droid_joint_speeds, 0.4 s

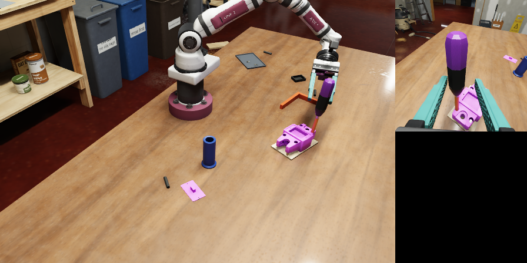R joints -32 52 80 -90 102 -76, 458 45 934, 20 -87 -44, -97 -23 0, 50. Camera 630 -968 1528, -42 68 -61, 85 53 0

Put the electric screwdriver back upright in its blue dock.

[0.07, 0.06, 0.01, 0.10, -0.16, 0.06, 0.37]
